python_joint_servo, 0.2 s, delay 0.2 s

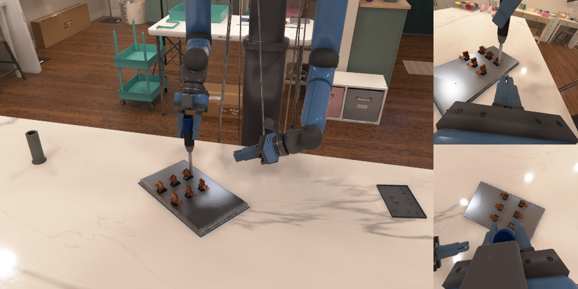R joints -14 -20 122 -7 -73 15, 417 -155 174, 51 2 -86, 0 -100 -2, 35. L joints -4 -5 76 68 -79 74, 379 -5 98, 1 -91 -41, -100 -1 0, 3. Torso joints 785. Camera 1369 166 747, -83 -20 -52, -24 97 0
right.servo_j([-0.249, -0.341, 2.125, -0.115, -1.265, 0.256])
right.gripper.move(0.035)
left.servo_j([-0.062, -0.079, 1.330, 1.187, -1.384, 1.299])
left.gripper.move(0.003)
torso.move(0.785)

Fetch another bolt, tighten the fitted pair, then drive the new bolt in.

right.servo_j([-0.250, -0.337, 2.124, -0.115, -1.274, 0.258])
right.gripper.move(0.000)
left.servo_j([-0.062, -0.078, 1.329, 1.187, -1.384, 1.300])
left.gripper.move(0.006)
